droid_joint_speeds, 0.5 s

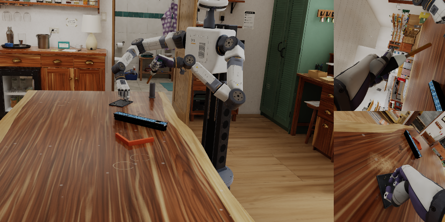R joints 55 69 -82 98 110 -46 -64, 462 -298 10, -1 0 -100, 27 96 0, 2, tips 18 34 107, 18 60 108, 6 43 74, -10 40 66, -21 39 60. L joints 26 30 -34 131 19 -47 -16, 540 40 266, 83 -14 -53, -20 82 -54, 0, tips 66 -96 78, 21 -32 81, 5 -27 67, -11 -25 59, -27 -27 55. Torso joints 665. Base. Camera 1687 1488 574, -64 -72 -28, -76 65 5

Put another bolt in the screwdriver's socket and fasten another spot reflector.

[-0.03, -0.02, 0.00, -0.03, 0.01, 0.01, -0.06, 0.98, 0.000, 0.000, 0.000, 0.000, 0.000, 0.000, 0.000, 0.000, 0.000, 0.000, 0.000, 0.000, 0.000, 0.000, 0.000, 0.00, 0.00, 0.00, 0.00, 0.00, 0.00, 0.00, 1.00, 0.000, 0.000, 0.000, 0.000, 0.000, 0.000, 0.000, 0.000, 0.000, 0.000, 0.000, 0.000, 0.000, 0.000, 0.000, 0.000, 0.000, 0.000, 0.000]
